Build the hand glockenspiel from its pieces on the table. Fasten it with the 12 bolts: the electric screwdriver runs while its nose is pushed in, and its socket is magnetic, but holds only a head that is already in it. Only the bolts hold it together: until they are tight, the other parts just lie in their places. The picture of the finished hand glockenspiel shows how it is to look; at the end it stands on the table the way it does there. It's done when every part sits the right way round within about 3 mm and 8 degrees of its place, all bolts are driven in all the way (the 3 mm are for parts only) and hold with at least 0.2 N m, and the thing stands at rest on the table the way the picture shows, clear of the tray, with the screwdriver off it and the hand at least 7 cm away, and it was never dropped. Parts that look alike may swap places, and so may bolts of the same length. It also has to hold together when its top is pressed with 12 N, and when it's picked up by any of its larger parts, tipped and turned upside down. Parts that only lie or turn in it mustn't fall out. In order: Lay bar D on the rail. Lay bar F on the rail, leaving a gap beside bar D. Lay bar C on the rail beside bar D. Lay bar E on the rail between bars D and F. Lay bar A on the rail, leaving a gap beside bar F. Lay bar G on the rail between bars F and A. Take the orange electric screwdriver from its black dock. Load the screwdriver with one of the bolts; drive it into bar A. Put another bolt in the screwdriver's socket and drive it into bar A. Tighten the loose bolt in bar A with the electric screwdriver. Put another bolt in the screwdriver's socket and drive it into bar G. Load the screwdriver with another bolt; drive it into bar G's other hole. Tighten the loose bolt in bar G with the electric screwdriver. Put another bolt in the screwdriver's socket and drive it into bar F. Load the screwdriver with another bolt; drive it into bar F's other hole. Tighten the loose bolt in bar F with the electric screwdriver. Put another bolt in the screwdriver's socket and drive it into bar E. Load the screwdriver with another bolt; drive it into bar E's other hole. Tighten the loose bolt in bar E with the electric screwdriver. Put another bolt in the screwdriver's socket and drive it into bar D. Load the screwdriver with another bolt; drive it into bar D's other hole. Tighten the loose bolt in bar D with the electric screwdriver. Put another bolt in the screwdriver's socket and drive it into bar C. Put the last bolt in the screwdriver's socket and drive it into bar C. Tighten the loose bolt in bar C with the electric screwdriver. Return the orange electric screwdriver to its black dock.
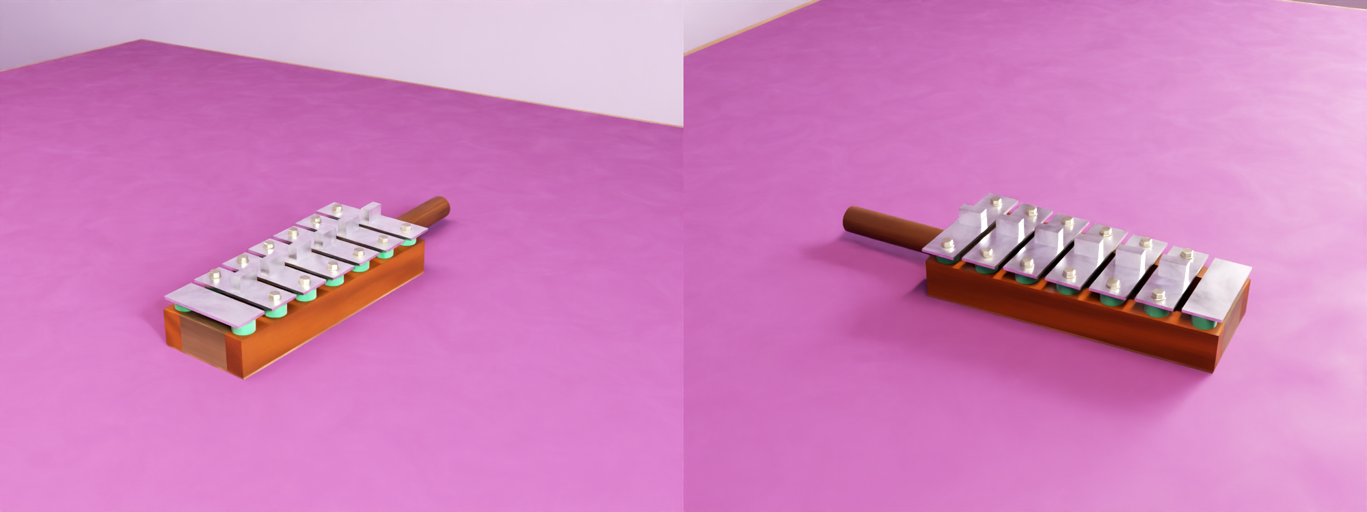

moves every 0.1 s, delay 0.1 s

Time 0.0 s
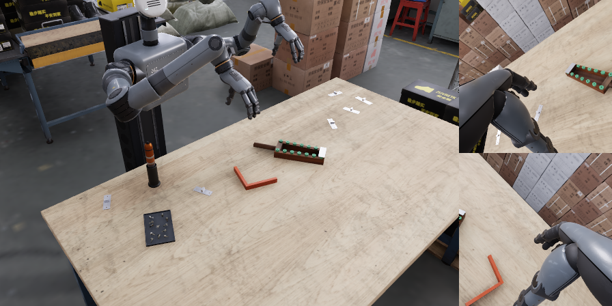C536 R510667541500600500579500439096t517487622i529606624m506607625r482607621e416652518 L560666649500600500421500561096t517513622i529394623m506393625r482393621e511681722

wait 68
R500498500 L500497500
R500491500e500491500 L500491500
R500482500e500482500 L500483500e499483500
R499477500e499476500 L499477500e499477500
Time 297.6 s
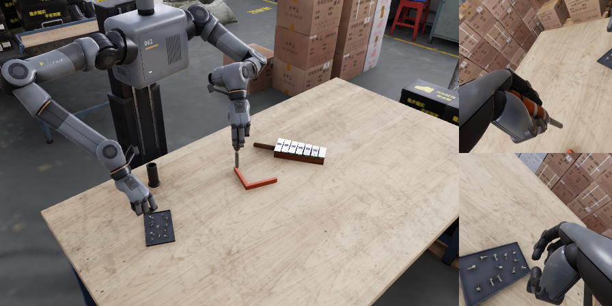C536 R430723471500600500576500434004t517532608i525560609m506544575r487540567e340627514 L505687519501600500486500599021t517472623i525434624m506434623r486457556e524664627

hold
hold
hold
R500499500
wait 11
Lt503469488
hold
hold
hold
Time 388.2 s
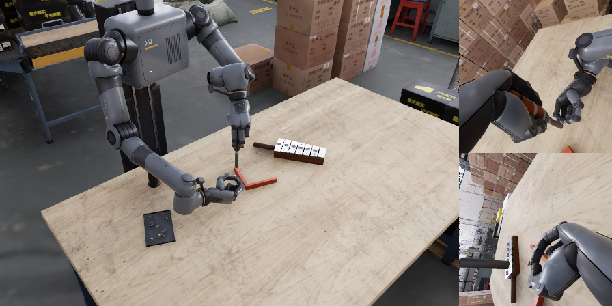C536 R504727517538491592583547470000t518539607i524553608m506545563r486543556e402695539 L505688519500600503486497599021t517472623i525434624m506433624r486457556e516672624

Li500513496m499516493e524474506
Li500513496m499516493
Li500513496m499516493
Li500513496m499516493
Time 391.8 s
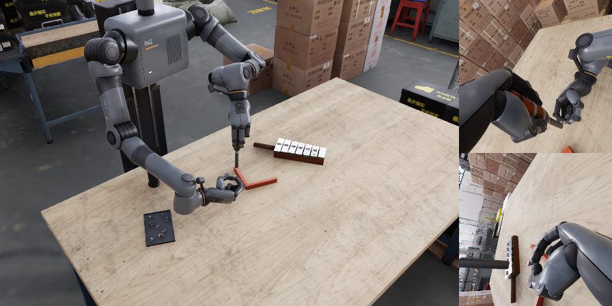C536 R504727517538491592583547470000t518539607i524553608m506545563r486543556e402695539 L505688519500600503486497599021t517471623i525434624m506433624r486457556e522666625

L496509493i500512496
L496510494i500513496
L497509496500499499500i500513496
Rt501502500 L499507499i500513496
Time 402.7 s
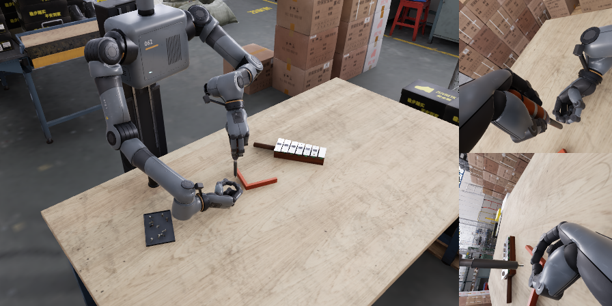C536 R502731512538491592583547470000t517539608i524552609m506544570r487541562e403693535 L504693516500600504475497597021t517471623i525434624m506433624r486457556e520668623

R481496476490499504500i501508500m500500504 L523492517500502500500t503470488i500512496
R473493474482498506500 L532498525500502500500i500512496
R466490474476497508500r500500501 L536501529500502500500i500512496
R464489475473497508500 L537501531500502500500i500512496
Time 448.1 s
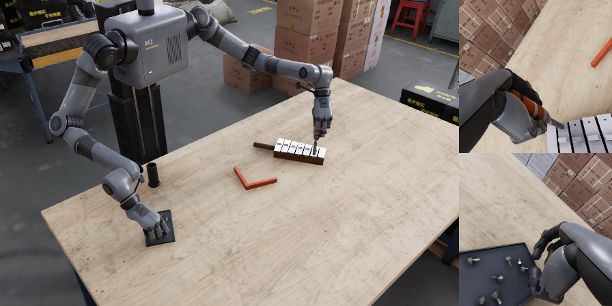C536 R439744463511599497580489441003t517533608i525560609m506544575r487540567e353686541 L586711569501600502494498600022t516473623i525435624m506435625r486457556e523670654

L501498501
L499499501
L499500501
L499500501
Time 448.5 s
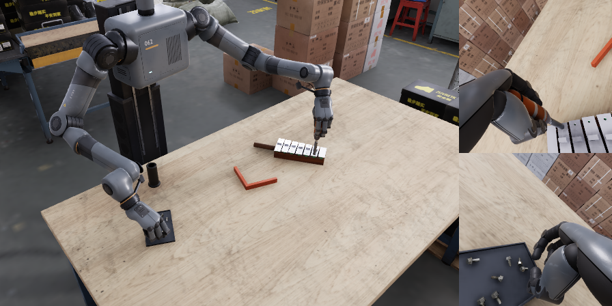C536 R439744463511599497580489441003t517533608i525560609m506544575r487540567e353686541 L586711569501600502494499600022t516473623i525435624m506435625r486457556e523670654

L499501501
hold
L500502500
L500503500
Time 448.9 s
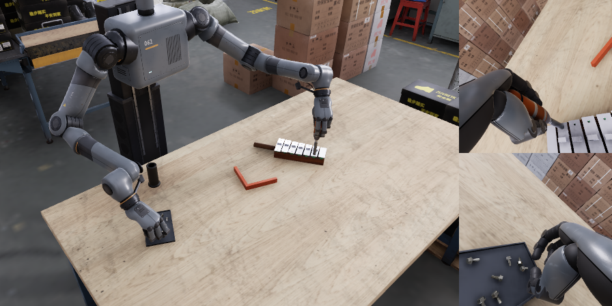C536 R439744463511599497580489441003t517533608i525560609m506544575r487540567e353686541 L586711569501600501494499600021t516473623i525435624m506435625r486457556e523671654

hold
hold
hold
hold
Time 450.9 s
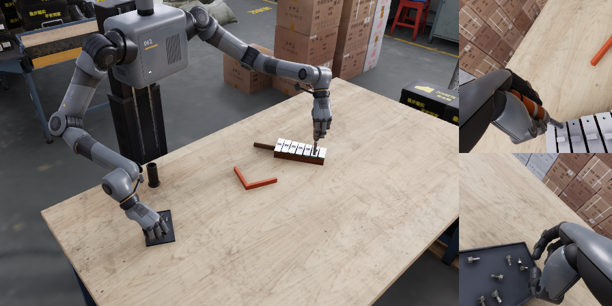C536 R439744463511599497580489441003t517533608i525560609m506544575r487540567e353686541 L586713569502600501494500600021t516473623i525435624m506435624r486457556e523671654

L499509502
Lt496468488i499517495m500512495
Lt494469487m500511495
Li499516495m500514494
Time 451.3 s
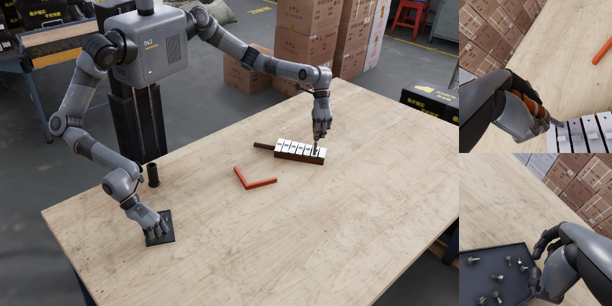C536 R439744463511599497580489441003t517533608i525560609m506544575r487540567e353686541 L586713569502600501493499600021t518473623i525435624m506436624r486457556e523671654

hold
Lt503468488i499514495
L500509502t504468488
hold
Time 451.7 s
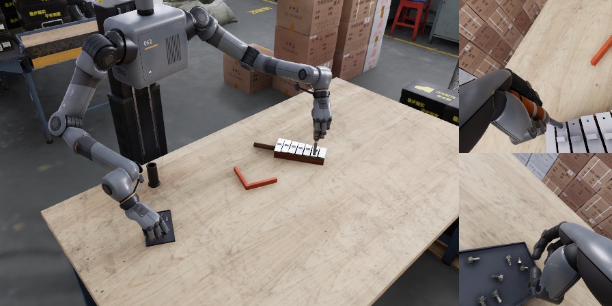C536 R439744463511599497580489441003t517533608i525560609m506544575r487540567e353686541 L586713569502600501494499600021t515473623i525436624m506435624r486457556e523671654

L500509501
L500509500
L501509500
L501509500
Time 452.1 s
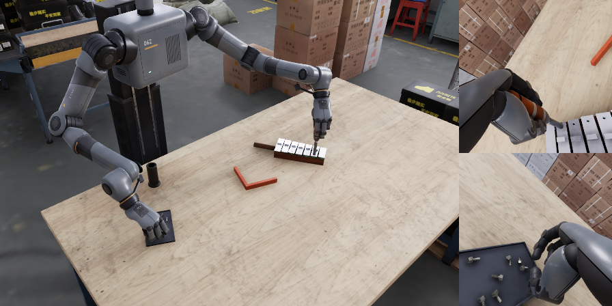C536 R439744463511599497580489441003t517533608i525560609m506544575r487540567e353686541 L586713569502600501494499600021t515473623i525436624m506435624r486457556e523671654

L500509500501500501500
hold
Lt505467488
Le496505498
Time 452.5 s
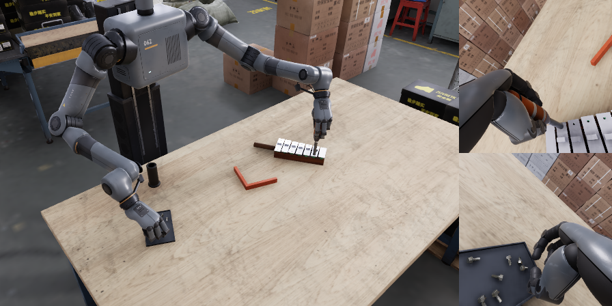C536 R439744463511599497580489441003t517533608i525560609m506544575r487540567e353686541 L586713569502600502494499600021t515474623i525436624m506435624r486457556e523671653

hold
hold
hold
hold
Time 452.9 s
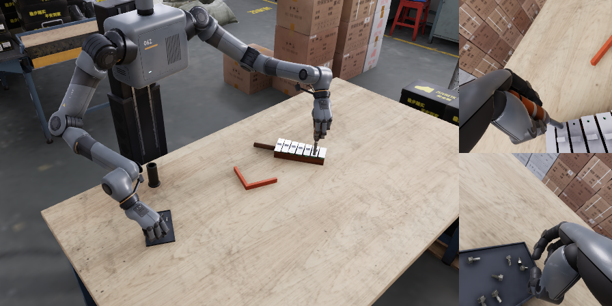C536 R439744463511599497580489441003t517533608i525560609m506544575r487540567e353686541 L586713569502600502494499600021t516474623i525436624m506435624r486457556e522672653

hold
hold
hold
hold
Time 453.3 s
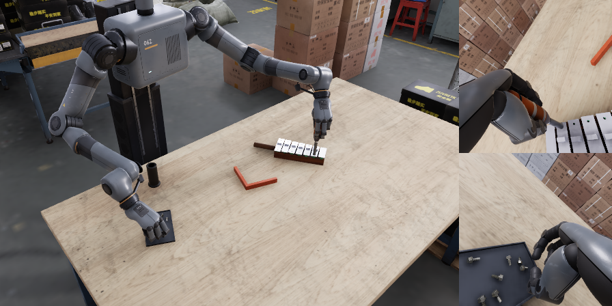C536 R439744463511599497580489441003t517533608i525560609m506544575r487540567e353686541 L586713569502600502494499600021t516474623i525436624m506435624r486457556e522672653

hold
hold
hold
hold
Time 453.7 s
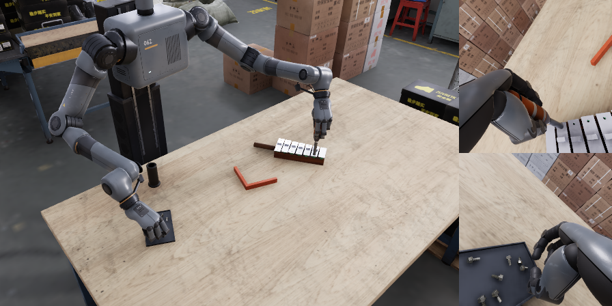C536 R439744463511599497580489441003t517533608i525560609m506544575r487540567e353686541 L586713569502600502494499600021t516474623i525436624m506435624r486457556e522672653

hold
hold
hold
hold
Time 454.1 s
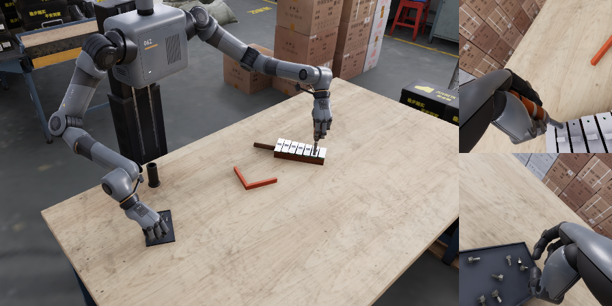C536 R439744463511599497580489441003t517533608i525560609m506544575r487540567e353686541 L586713569502600502494499600021t516474623i525436624m506435624r486457556e522672653

Lt505467487
hold
hold
hold
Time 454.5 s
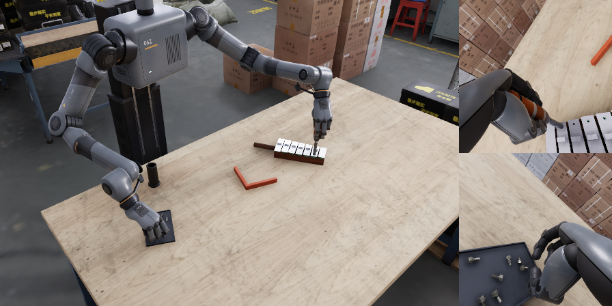C536 R439744463511599497580489441003t517533608i525560609m506544575r487540567e353686541 L586713569502600502494499600021t516474623i525436624m506435624r486457556e522672653

hold
hold
hold
hold
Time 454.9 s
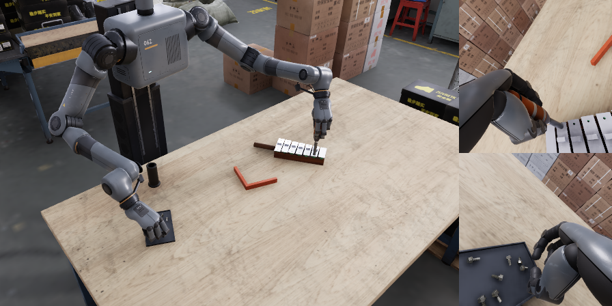C536 R439744463511599497580489441003t517533608i525560609m506544575r487540567e353686541 L586713569502600502494499600021t516474623i525436624m506435624r486457556e522672653

hold
hold
Lt505467487
hold
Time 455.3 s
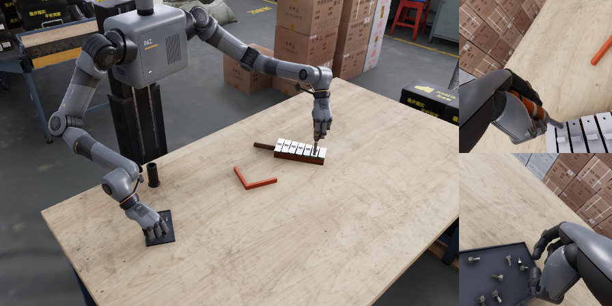C536 R439744463511599497580489441003t517533608i525560609m506544575r487540567e353686541 L586713569502600502494499600021t516474623i525436624m506435624r486457556e522672653

hold
hold
hold
hold
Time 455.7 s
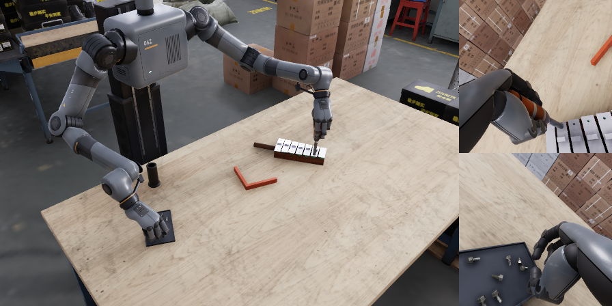C536 R439744463511599497580489441003t517533608i525560609m506544575r487540567e353686541 L586713569502600502494499600021t516473623i525436624m506436624r486457556e522672653

hold
hold
hold
hold
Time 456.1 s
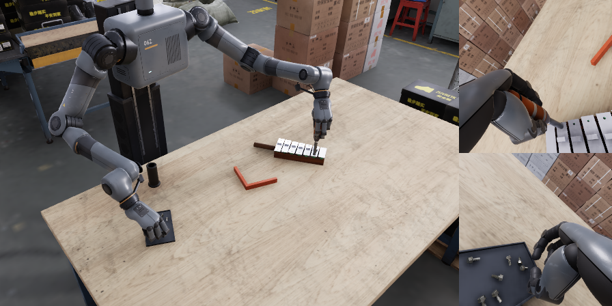C536 R439744463511599497580489441003t517533608i525560609m506544575r487540567e353686541 L586713569502600502494499600021t516473623i525436624m506436624r486457556e522672653

L500508501i499514495
L500506501
L500503501
L500500501
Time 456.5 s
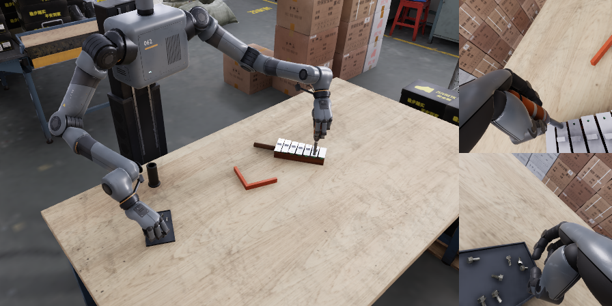C536 R439744463511599497580489441003t517533608i525560609m506544575r487540567e353686541 L586712569502600502494498600021t516473623i525435624m506435624r486457556e523671653

L500499501
L500500501
hold
hold
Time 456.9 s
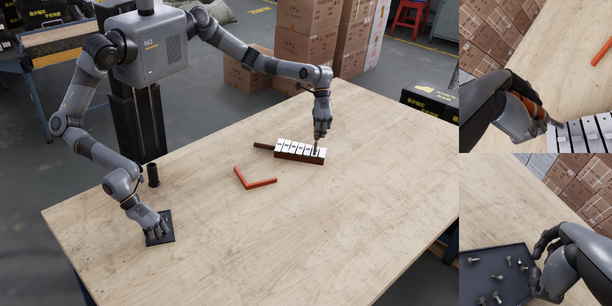C536 R439744463511599497580489441003t517533608i525560609m506544575r487540567e353686541 L586712569501600502494498600021t516473623i525435624m506435624r486457556e523671653

hold
hold
hold
hold
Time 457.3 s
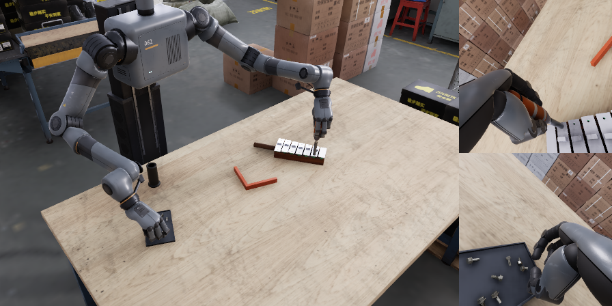C536 R439744463511599497580489441003t517533608i525560609m506544575r487540567e353686541 L586712569501600502494498600021t516473623i525435624m506435624r486457556e523671653

hold
hold
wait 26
R501502501503504499500
R502505502508510498500
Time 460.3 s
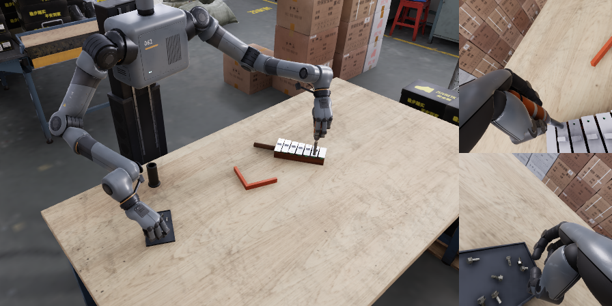C536 R439744463511599497580490441003t517533608i525560609m506544575r487540567e353687542 L586712569501600502494498600021t516473623i525435624m506435624r486457556e523671653

R502506502510513497500
R502506502509513496500
R500506501509512495500
R499507500509512495500
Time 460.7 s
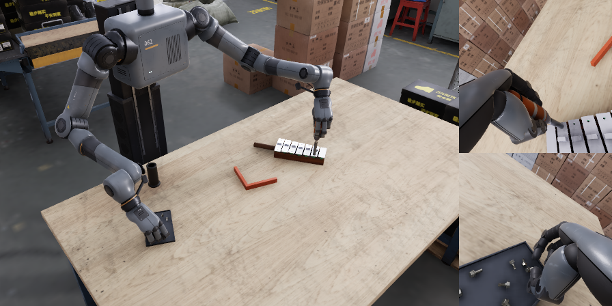C536 R440747465517598509567495426003t517533608i525560609m506544575r487540567e358690545 L586712569501600502494498600021t516473623i525435624m506435624r486457556e523671653

R500507500506509496500
R500507500
R500505500
hold
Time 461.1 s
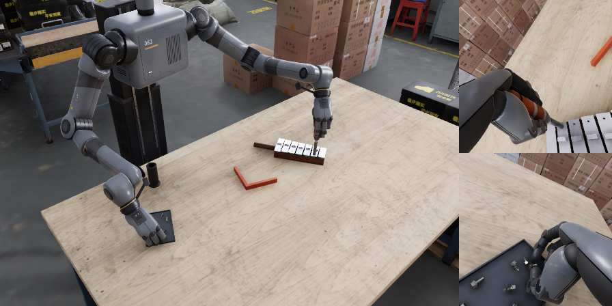C536 R440749465523596514559498419003t517533607i525560609m506544575r487540567e359692547 L586712569501600502494498600021t516473623i525435624m506435624r486457556e523671653

Li499515495
R500502500
Rt500500501
Rt500501501
Rt500502500i500499500
Rt501504499i500497499m500500498r500500498
R500501500t501504498i500496498m500500497r500500497 Lm500514495
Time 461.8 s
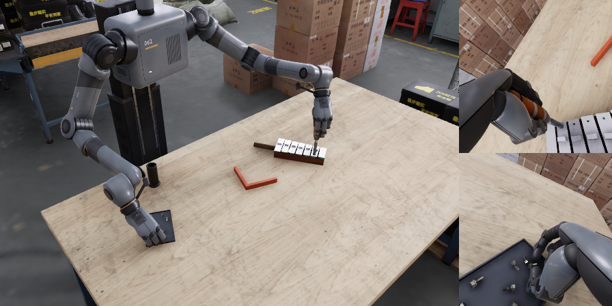C536 R440749465523596513559498419002t517534607i525560608m506544575r487540567e359692547 L586712569501600502494499600021t516473623i525435624m506435624r486457556e523671653

Rt500503499i500497499m500500497r500500497
Rt500502500m500500497r500500497
Rt500502500i500499500m500500497r500500497
R500501500t500502500i500498500m500500497r500500497 Lt504468488
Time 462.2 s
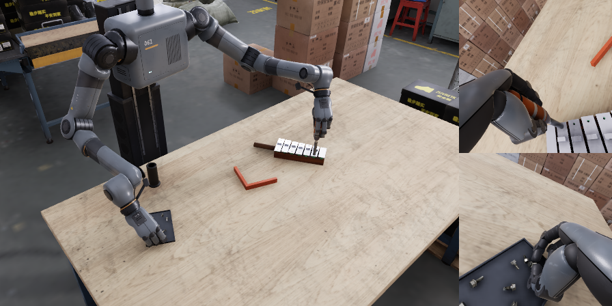C536 R440750465523596514559498419000t518538606i525556607m506544571r487540563e359692547 L586712569501600502494498600021t516473623i525435624m506435624r486457556e523671653

R500502500t500502500m500500497r500500497
Rt500502500i500498500m500500497r500500497
Rt499498502i500501502m500500507r500500506
R501502500t499497502
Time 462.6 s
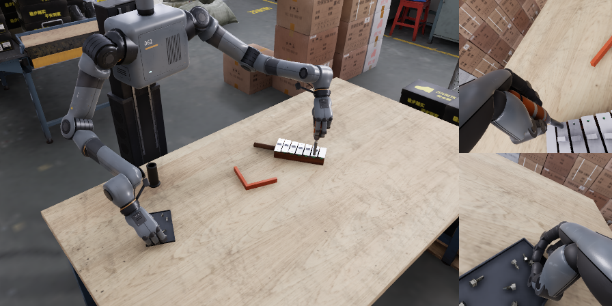C536 R440750465523596513559497419000t518540606i525555607m506544567r487540559e359692547 L586712569501600502494499600021t516473623i525435624m506435624r486457556e523671653

Rt500500501i500499500m500500506
Rt500503499i500496498m500500498r500501499
Rr500500497
R500502500
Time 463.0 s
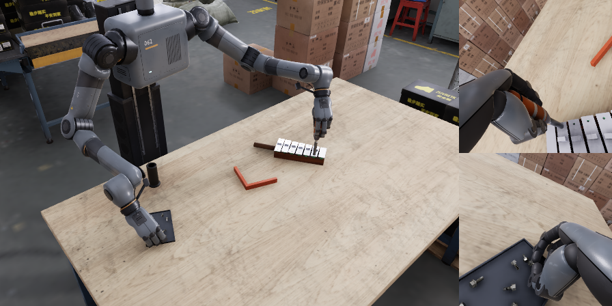C536 R440750465523597513559497419000t518540606i525554608m506544573r487541565e360692547 L586712569501600502494499600021t516473623i525435624m506435624r486457556e523671653

R500501500t500502500i500498499m500500497r500500497
Rm500500497r500500497
Rm500500497
R500502500m500500497r500501498
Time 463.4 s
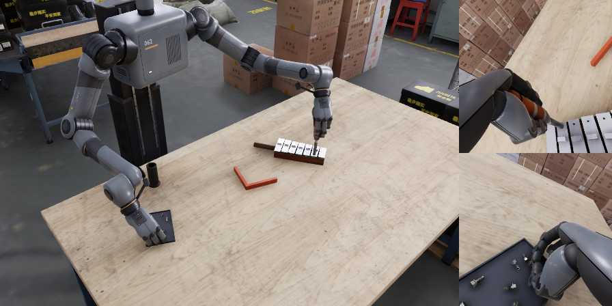C536 R440750465523596513559498419000t518540606i525554608m506544569r487541561e359692547 L586712569501600502494498600021t516473623i525435624m506435624r486457556e523671653

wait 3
Rr500500499
hold
Re494495494
hold
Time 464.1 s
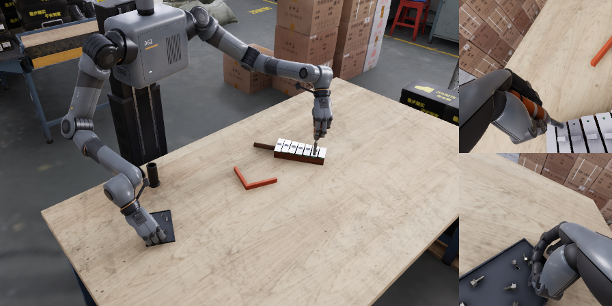C536 R440750465523597513559497419000t518540606i525554608m506544567r487542559e358691546 L586712569501600502494499600021t516473623i525435624m506435624r486457556e523671653

hold
hold
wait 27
R500501500t501502500
L498501500500500499500
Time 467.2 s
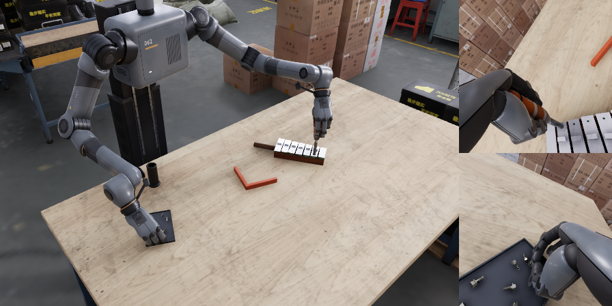C536 R440750465523596513559497419000t518540606i525554608m506544567r487542559e358690545 L586712569501600502494499600021t516473623i525435624m506435624r486457556e523671653

R500500500 L493501502498500494500
L488502505496500489500
Ri500497499 L484502506495500486500
R500498500 L483503506495500485500
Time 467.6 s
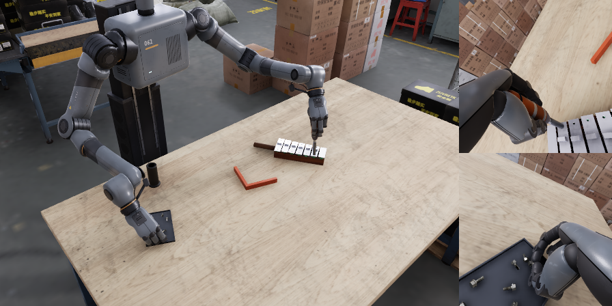C536 R440750465523596514559498419000t518540606i525554608m506544567r487542559e358690545 L582712571516599497494504600021t516473623i525435624m506435625r486457556e517676662

R500495500i500497498 L482504506495500485500t504468488m500515494
R500491500i500497498 L481505506495500485500
R501485501501500500500t501503499 L482506505496501486500
R504478502503500499500 L484505504496501487500
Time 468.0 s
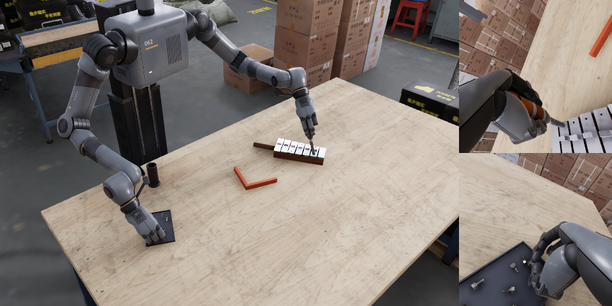C536 R440746465522596514559498419000t518540607i525554609m506544567r487542559e357690545 L576713573537592490496513599021t516473623i525435624m506435625r486457556e507682672

R510473506507499497500 L488504503497500490500
R517470511511498496500 L493501502498500493500
R522466514514498495500 L497497501
R526464517517498494500 L500494500500500500500
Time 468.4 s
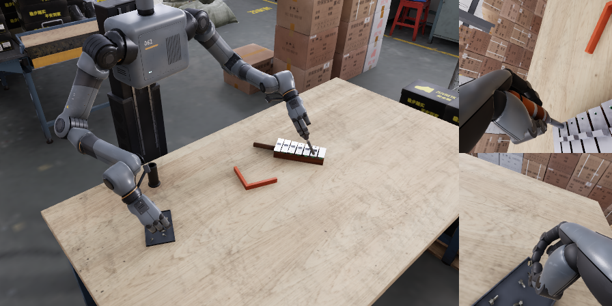C536 R447733470527592529560507421000t518540607i525554609m506544567r487542559e357688540 L572714574547587487498516599021t516473623i525435624m506435625r486457556e501685676

R530466520520498492500 L504491499501500503500
R533473522522497491500 L505488498501500505500
R536483524525496491500 L502485498
R539492526527496491500 L496482497501500502500
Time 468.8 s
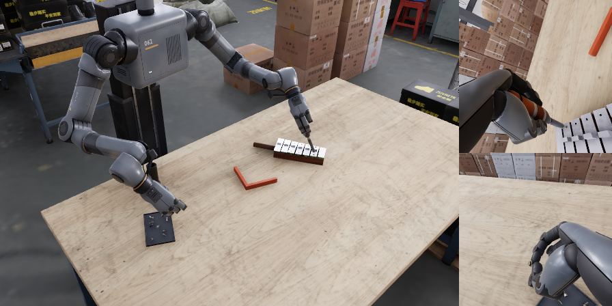C536 R462720480536574558566524428000t518541607i525554609m506544567r487542559e365689534 L574709573543590488497515599021t516473623i525435624m506435625r486457556e505683675

R541498528527497490500 L487479491501499502500
R541502528527497490500 L480475484501499503500
R541506528527497490500 L473472478502499505500
R540511528526497490500 L469470475502499506500
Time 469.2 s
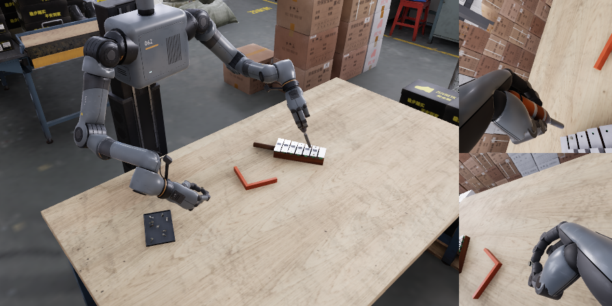C536 R480720494540538583574540446000t518541607i525554609m506544567r487542559e380692533 L566699567538592490495513599021t516473623i525435624m506435625r486457556e508683670

R539517528525497491500 L468469474502499506500
R537520527523497492500 L467469474502499506500
R532520525519498493500 L466470473502499507500
R526516523515499495500 L465473471502499507500
